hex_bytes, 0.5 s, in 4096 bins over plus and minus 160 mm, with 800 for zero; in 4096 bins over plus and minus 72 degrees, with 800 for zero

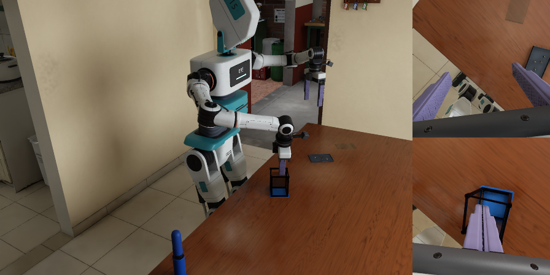R 286 837 1459, 2 96 27, -9 27 -96, 0. L 541 700 1968, 0 100 0, 35 0 -94, 110. Base. Camera 1700, -2 41 91, 100 5 0

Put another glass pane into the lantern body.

7FE8028258058077FEE3980080080080080080023C800800800
